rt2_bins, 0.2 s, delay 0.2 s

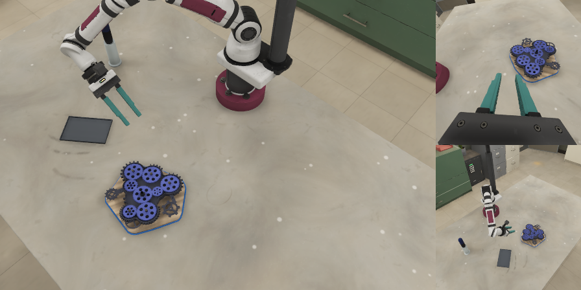R 385 -85 144, -4 76 -64, 98 -10 -18, 31. Camera 731 574 1024, -42 -39 -82, -68 73 0

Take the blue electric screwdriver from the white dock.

0 112 94 138 91 134 129 125
